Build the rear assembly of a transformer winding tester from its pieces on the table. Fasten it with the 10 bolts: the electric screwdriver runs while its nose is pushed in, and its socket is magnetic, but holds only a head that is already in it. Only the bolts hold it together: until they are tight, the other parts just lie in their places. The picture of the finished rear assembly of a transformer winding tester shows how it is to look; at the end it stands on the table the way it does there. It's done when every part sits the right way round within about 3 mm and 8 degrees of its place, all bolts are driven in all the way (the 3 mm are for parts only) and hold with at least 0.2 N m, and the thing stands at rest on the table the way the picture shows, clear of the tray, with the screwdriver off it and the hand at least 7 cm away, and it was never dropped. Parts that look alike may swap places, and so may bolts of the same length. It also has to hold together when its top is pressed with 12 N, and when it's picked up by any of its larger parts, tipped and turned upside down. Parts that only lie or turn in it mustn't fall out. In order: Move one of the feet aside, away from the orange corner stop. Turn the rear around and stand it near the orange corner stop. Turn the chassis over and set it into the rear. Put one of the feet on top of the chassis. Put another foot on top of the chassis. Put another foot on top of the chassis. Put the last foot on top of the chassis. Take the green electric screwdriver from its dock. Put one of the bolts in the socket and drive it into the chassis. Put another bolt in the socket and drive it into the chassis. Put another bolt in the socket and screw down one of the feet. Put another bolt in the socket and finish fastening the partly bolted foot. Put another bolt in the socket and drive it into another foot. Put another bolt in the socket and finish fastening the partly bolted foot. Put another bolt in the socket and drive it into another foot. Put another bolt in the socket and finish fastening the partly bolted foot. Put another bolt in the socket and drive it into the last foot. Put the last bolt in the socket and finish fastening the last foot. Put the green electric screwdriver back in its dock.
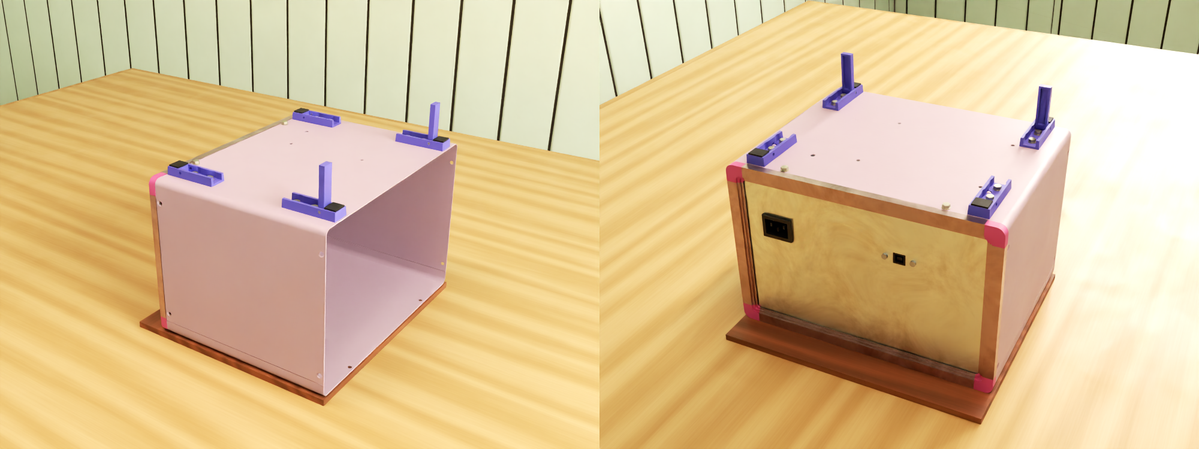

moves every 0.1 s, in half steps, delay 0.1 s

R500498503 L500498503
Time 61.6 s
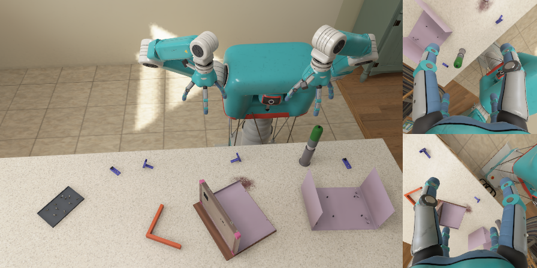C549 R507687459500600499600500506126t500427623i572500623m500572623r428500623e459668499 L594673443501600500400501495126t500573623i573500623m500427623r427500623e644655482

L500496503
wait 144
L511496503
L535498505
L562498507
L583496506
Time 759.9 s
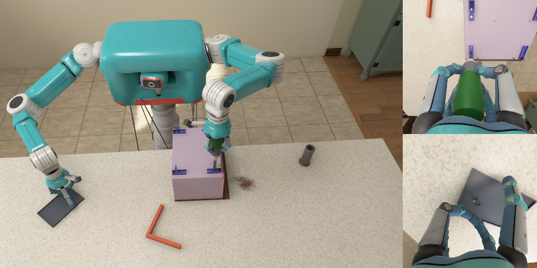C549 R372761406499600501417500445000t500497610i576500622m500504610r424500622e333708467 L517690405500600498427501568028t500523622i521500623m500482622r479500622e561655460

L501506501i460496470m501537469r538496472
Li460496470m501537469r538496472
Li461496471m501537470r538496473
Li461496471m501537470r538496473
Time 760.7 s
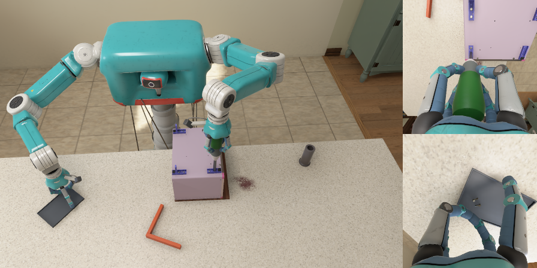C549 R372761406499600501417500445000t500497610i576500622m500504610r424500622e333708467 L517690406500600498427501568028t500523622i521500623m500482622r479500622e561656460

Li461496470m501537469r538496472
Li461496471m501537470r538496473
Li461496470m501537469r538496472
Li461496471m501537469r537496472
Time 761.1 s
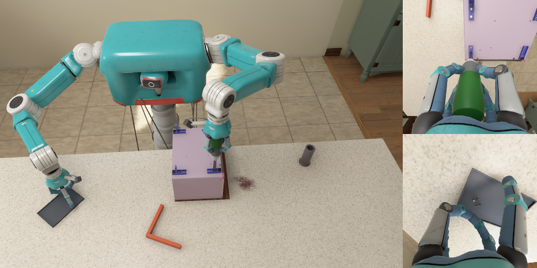C549 R372761406499600501417500445000t500497610i576500622m500504610r424500622e333708467 L517690406500600498426501568028t500523622i521500623m500482622r479500622e561656460

Li461496470m501537469r538496472
Li461496470m501537469r538496472
Li461496470m501537469r538496472e502544484
L501502501i461496470m501537469r538496472
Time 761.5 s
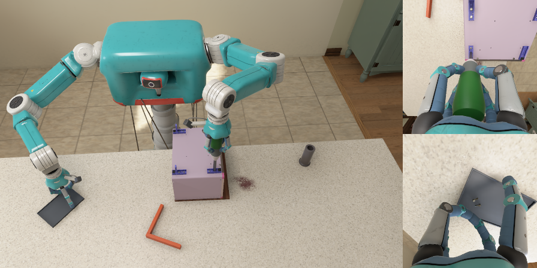C549 R372761406499600501417500445000t500497610i576500622m500504610r424500622e333708467 L517690406500600498427501568028t500523622i521500623m500482622r479500622e561656460

L503500500i461496470m501537469r538496472
L501492501i460496470m501537469r538496472e499490504
L500486503i460496470m501537468r538496472
L503478503i460496470m501537468r538496472e498478507
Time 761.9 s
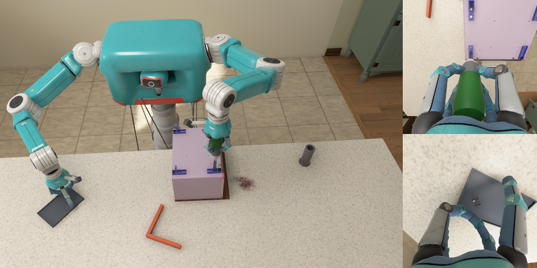C549 R372761406499600501417500445000t500497610i576500622m500504610r424500622e333708467 L517690406500600498427501568028t500523622i521500623m500482622r479500622e561660458

L503462503i461496470m501538467r538496472e496466510
L504446504i460496470m501538467r538496472e490456513
L501454504i460496470m501537469r538496472
L503464500i460496470m501537469r538496472e491474508
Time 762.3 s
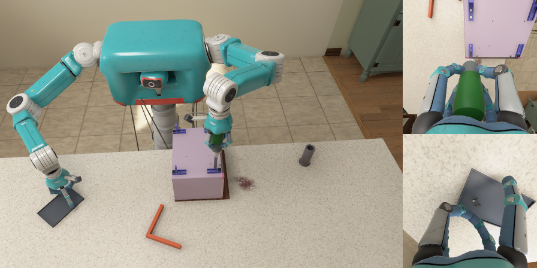C549 R372761406499600501417500445000t500497610i576500622m500504610r424500622e333708467 L518684406500600499427501568028t500523622i521500623m500482622r479500622e560653460

L501478501i460496470m501537468r538496472
Li460496470m501538468r538496472
Li460496470m501538468r538496472
Li460496470m501537468r538496472
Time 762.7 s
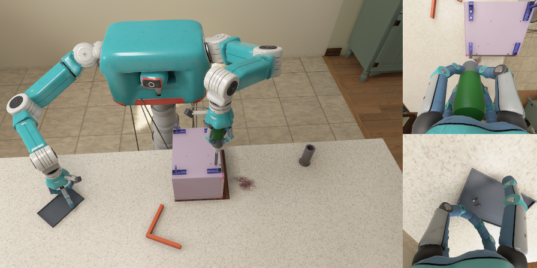C549 R372761406499600501417500445000t500497610i576500622m500504610r424500622e333708467 L518679406500600499427501568028t500523622i521500623m500482622r479500622e558650461

Li460496470m501537468r538496472
Li460496470m501537468r538496472
Li460496470m501538468r538496472
Li460496470m501538468r538496472
Li460496470m501537468r538496472
Li460496470m501537468r538496472
Li460496470m501537468r538496472
Li460496470m501538468r538496472
Li460497470m501538468r538496472
Li460497470m501537468r538496472
Li460497470m501537468r538496472
Li460497470m501537468r538496472
Li460497470m501538468r538496472
Li460497470m501538468r538496472
Li460497470m501537468r538496472
Li460497470m501537468r538496472
Li460497470m501537468r538496472
Li460497470m501538468r538496472
Li460497470m501538468r538496472
Li460497470m501537468r538496472
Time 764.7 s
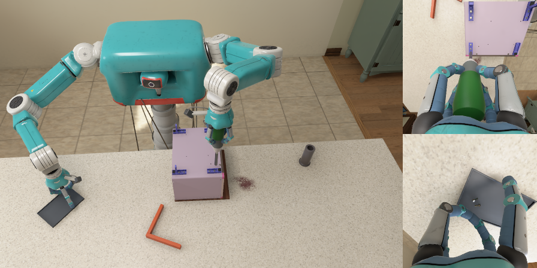C549 R372761406499600501417500445000t500497610i576500622m500504610r424500622e333708467 L518680406500600499427501568028t500523622i521500623m500482622r479500622e558650461

Li460497470m501537468r538496472
Li460497470m501537468r538496472
Li460497470m501538468r538496472
Li460497470m501538468r538496472
Li460497470m501537468r538496472
Li460497470m501537468r538496472
Li460497470m501537468r538496472
Li460497470m501538468r538496472
Li460497470m501538468r538496472
Li460497470m501537468r538496472
Li460497470m501537469r538496472
Li460497470m501537468r538496472
Li460497470m501538468r538496472
Li460497470m501538468r538496472
Li460497470m501537468r538496472
Li460497470m501537469r538496472
Li460497470m501537468r538496472
Li460497470m501538468r538496472
Li460497470m501538468r538496472
Li460497470m501537468r538496472
Li460497470m501537469r538496472
Li460497470m501537468r538496472
Li460497470m501538468r538496472
Li460497470m501538468r538496472
Li460497470m501537468r538496472
Li460497470m501537469r538496472
Li460497470m501537469r538496472
Li460497470m501538468r538496472
Li460497470m501538468r538497472
Li460497470m501538468r538497472
Lt500475486i460497470m501537469r538497472
Li460497470m501537469r538497472
Li460497470m501537468r538497472
Li460497470m501538468r538497472
Li460497470m501538468r538497472
Li460497470m501537469r538497472
Li460497470m501537469r538497472
R499496501500508500500t500513487i502500499m500479479r498500499 Li460497470m501537468r538497472
R499496501500522500500t500505494i511500494m500490490r490500494 Li460497470m501538468r538497472
R499498501500536500500t500495500i514500492m500503499r485500491 Li460497470m501538468r538497472
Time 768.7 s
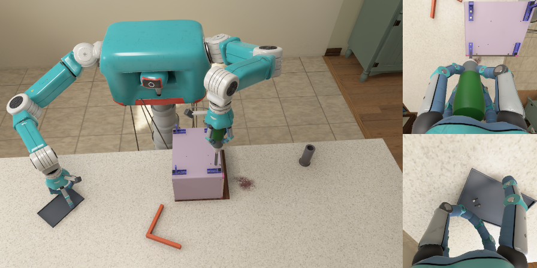C549 R372761406499600501416500446000t500497610i576500622m500504610r424500622e333708467 L518680406500600499427501568028t500523622i521500623m500482622r479500622e558650461

R499498499500546500500t500492501i518500488m500507501r488500493 Li460497470m501537469r538497472
R500498497500550500500r489500492 Li460497470m501537469r538497472
R499498496499552499500m500505502r491500493 Li460497470m501537469r538497472
R496498496500552500500i503500497 Li460497470m501538468r538497472
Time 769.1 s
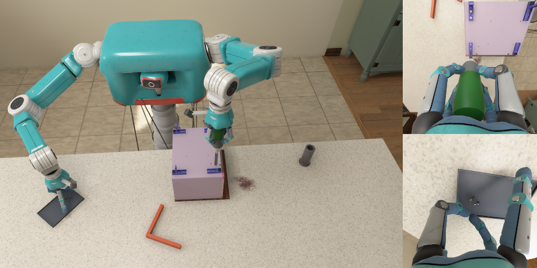C549 R372761406500600501404500471003t500491610i591500613m500507610r411500615e334710467 L518680406500600499427501568028t500523622i521500623m500482622r479500622e558650461

R496498496499554501500 Li460497470m501538468r538497472
R499496496499552501500m500501500r499500499 Li460497470m501537469r538497472
R500496497500548500500 Li460497470m501537469r538497472
R499498499500542500500i502500498 Li460497470m501537469r538497472
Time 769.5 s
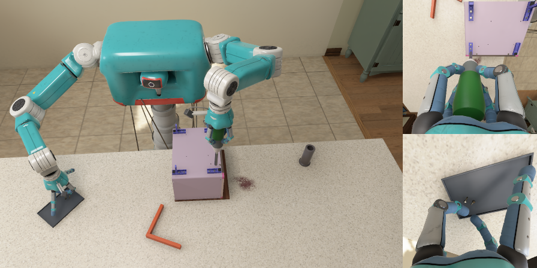C549 R371761404500600501401500515009t500488611i594500611m500511611r404500608e335711467 L518680406500600499427501568028t500523622i521500623m500482622r479500622e558650461

R497498497500536500500i502500498 Li460497470m501538468r538497472
R497498500500530500500 Li460497470m501538468r538497472
R499498501500522500500i502500498 Li460497470m501537469r538497472
R500498503500514500500i502500498 Li460497470m501537469r538497472
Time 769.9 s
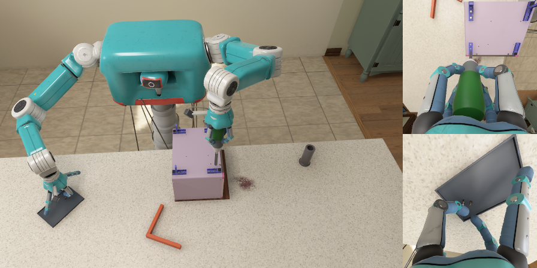C549 R371761403500600501409500542009t500488611i593500612m500511611r404500608e336713467 L518680406500600499427501568028t500523622i521500623m500482622r479500622e558650461

Li460497470m501537469r538497472
Ri502500498 Li460497470m501538468r538497472
Ri502500498 Li460497470m501538468r538497472
Li460497470m501537469r538497472
Li460497470m501537469r538497472
